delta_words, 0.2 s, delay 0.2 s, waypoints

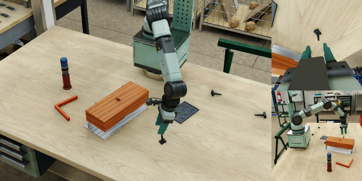R 111 1148 1237, -24 97 3, 14 7 -99, 44. Camera 1239, 0 61 80, 100 0 0

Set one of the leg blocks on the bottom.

R right 11 down 6 near 4 ccw 1 tipleft 1
